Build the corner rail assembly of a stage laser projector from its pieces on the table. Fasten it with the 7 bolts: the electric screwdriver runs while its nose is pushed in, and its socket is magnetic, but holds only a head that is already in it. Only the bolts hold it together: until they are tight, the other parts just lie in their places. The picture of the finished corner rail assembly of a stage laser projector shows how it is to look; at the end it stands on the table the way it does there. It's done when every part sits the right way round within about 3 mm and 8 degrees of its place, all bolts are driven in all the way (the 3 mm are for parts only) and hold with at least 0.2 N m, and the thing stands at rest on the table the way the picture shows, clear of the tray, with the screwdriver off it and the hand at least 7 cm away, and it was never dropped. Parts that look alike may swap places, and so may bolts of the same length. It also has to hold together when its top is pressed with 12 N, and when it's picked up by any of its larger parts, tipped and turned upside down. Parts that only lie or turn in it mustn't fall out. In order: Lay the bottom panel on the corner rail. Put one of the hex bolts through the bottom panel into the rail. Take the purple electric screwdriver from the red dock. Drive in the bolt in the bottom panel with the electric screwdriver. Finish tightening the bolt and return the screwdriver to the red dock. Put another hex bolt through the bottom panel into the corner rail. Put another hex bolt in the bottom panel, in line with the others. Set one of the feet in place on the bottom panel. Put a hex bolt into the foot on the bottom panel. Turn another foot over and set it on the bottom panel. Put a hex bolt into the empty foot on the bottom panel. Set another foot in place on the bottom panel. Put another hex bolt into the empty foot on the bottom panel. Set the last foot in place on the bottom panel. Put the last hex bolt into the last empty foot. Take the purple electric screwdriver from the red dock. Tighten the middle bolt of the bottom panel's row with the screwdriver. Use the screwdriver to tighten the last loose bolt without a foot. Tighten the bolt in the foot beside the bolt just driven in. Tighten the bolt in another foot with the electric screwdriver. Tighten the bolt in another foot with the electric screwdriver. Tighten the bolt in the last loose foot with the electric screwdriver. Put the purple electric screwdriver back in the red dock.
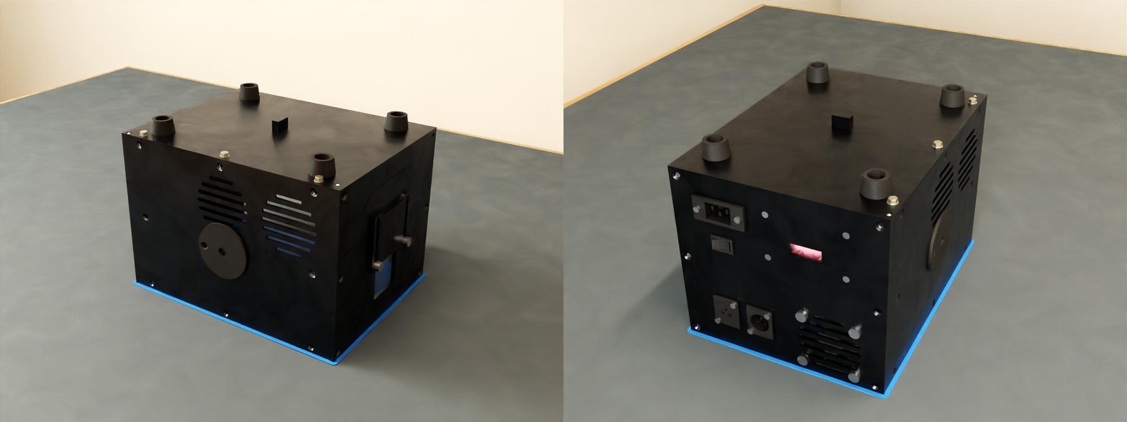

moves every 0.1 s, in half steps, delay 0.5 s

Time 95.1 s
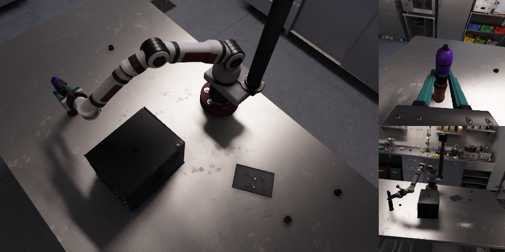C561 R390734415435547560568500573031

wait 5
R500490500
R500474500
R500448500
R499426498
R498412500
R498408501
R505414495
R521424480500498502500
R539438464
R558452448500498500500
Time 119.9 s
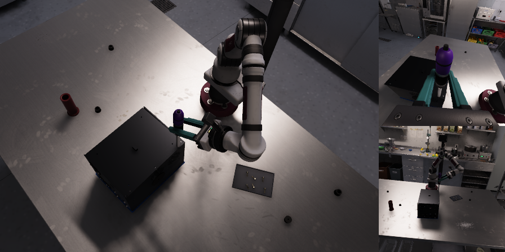C561 R498691356425547547554501584030

hold
hold
hold
hold
hold
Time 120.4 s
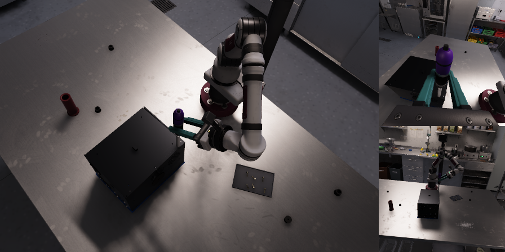C561 R498691356426547548554500584030

hold
hold
hold
hold
hold
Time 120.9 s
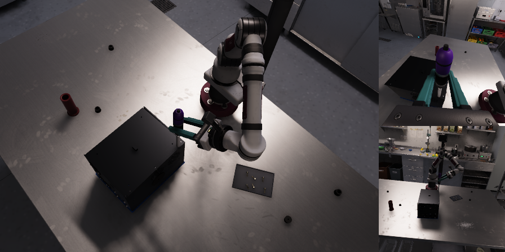C561 R498691356426547548554500584030

hold
hold
hold
hold
hold
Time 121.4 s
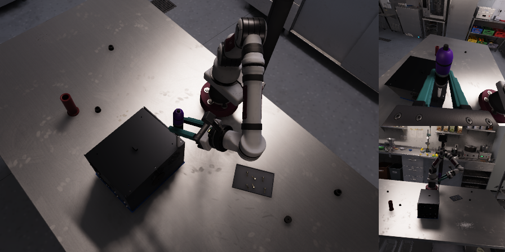C561 R498691356426547548554500584030

hold
hold
hold
hold
hold
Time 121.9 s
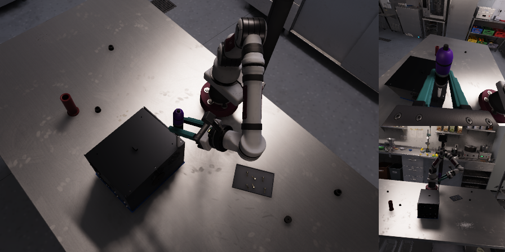C561 R498691356426547548554500584030

hold
hold
hold
hold
hold
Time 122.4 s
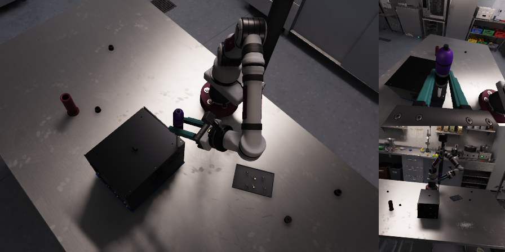C561 R498691356426547548554500584030

hold
hold
hold
hold
hold
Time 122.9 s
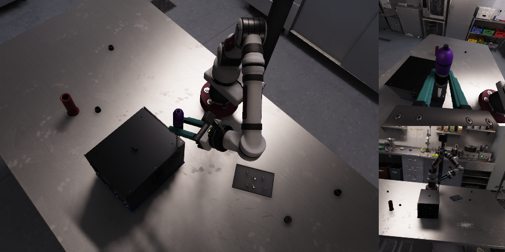C561 R498691356426547548554500584030

hold
hold
hold
hold
hold
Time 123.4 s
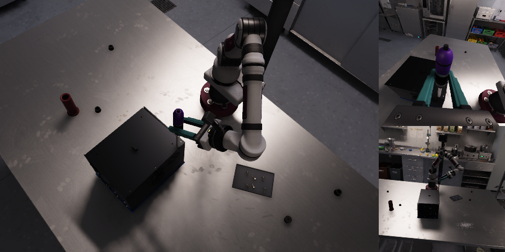C561 R498691356426547548554500584030

hold
R500498500
R498484500
R492470498
R468468495
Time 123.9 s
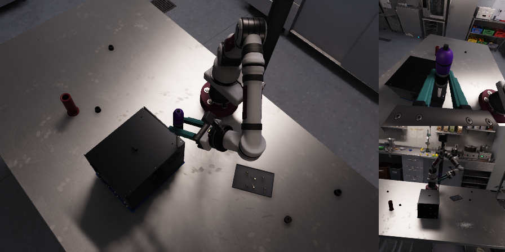C561 R498691356426547548554500584030

R442478486
R424488482
R416494480
R414496480
R416498480
